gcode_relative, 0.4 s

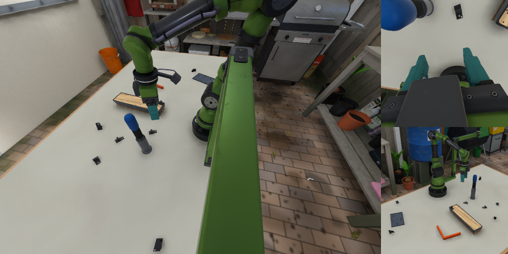R 209 117 203, 5 2 -100, 44 -90 0, 64. Camera -3 427 540, 14 -60 -78, -97 -23 0

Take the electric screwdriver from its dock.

G91 G1 X17.7 Y42.0 Z-18.0 A-0.5 B-0.1 C8.8 S63.6
